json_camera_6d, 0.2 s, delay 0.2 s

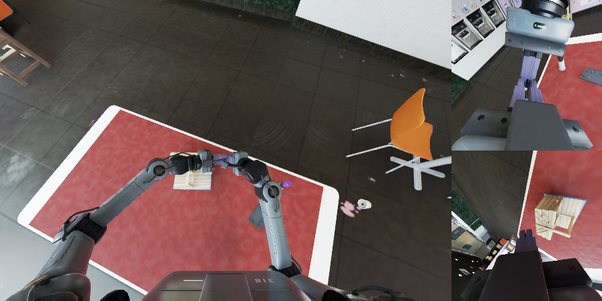R 21 32 724, -42 -22 88, 0 97 24, 2. L -6 36 707, 89 -11 44, 0 97 24, 13. Base. Head 0 69. Camera 1049, 0 -36 -93
{"right": {"position": [0.021, 0.032, 0.724], "rotation": [0.909, -0.103, 0.404, 0.004, 0.971, 0.239], "gripper": 0.002}, "left": {"position": [-0.006, 0.036, 0.707], "rotation": [0.453, 0.212, -0.866, 0.002, 0.971, 0.238], "gripper": 0.013}, "base": [0.000, 0.000, 0.000], "head": [-0.001, 1.200]}

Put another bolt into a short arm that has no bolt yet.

{"right": {"position": [0.020, 0.032, 0.724], "rotation": [0.908, -0.103, 0.405, 0.004, 0.971, 0.239], "gripper": 0.001}, "left": {"position": [-0.003, 0.036, 0.709], "rotation": [0.454, 0.211, -0.865, 0.002, 0.971, 0.238], "gripper": 0.000}, "base": [0.000, 0.000, 0.000], "head": [0.001, 1.199]}
